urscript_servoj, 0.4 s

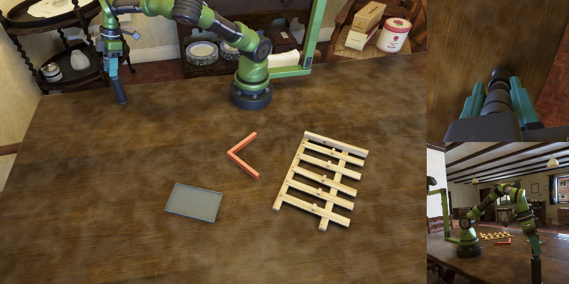R joints 58 49 -70 88 40 85 -101, -59 -511 909, 15 -26 -95, -88 -47 0, 34. Camera 884 -242 1508, -66 6 -74, 14 99 -4
servoj([1.0168, 0.8518, -1.2162, 1.5402, 0.6965, 1.4796, -1.7648])
rq_move(164)

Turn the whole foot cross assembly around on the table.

servoj([1.0169, 0.8518, -1.2151, 1.5402, 0.6961, 1.4803, -1.7640])
rq_move(87)
